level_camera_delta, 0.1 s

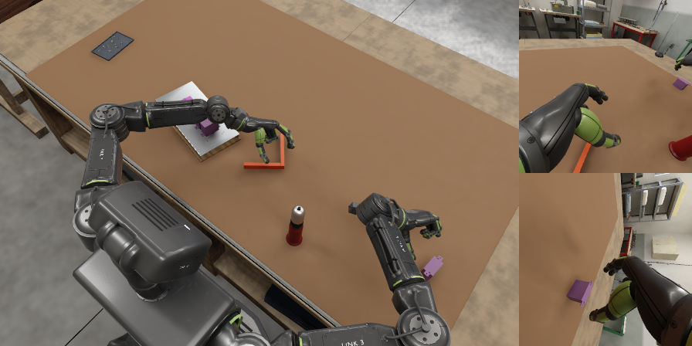R 424 993 421, 47 72 -51, 73 0 68, 84, tips 15 -3 124, 24 96 125, 7 96 125, -10 40 66, -21 39 59. L 51 988 715, 43 71 -56, -80 1 -59, 75, tips 15 -2 124, 24 -92 126, 7 -92 125, -10 -40 66, -21 -39 59. Base. Camera 1863, 0 84 54, 100 0 0

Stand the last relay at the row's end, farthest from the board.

R518521487493499494501t500500500i500500500m500500500r500500500l500500500 L500500500t500500500i500500500m500500500r500500500l500500500 B500500500
